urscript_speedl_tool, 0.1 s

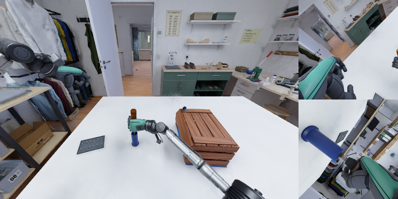R -109 415 476, -42 14 89, -89 12 -44, 0, tips 35 63 103, 21 37 69, 6 35 69, -9 33 66, -21 32 64. L -307 191 422, 5 98 17, -25 18 -95, 25, tips 16 -19 107, 16 -75 108, 7 -44 74, -10 -40 66, -21 -39 60. Base. Head 0 23. Camera 1330, 0 49 87, 100 0 0

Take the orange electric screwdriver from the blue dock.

speedl(in_tool([-0.135, -0.019, -0.022, 0.00, 0.00, 0.00]), a=5) # right
rq_move(255) # right
set_thumb([0.000, 0.000, 0.000]) # right
set_index([0.000, 0.000, 0.000]) # right
set_middle([0.000, 0.000, 0.000]) # right
set_ring([0.000, 0.000, 0.000]) # right
set_little([0.000, 0.000, 0.000]) # right
speedl(in_tool([0.000, 0.000, 0.000, 0.00, 0.00, 0.00]), a=5) # left
rq_move(189) # left
set_thumb([0.000, 0.000, 0.000]) # left
set_index([0.000, 0.000, 0.000]) # left
set_middle([0.000, 0.000, 0.000]) # left
set_ring([0.000, 0.000, 0.000]) # left
set_little([0.000, 0.000, 0.000]) # left
set_base([0.000, 0.000, 0.00])
set_head([0.00, 0.00])
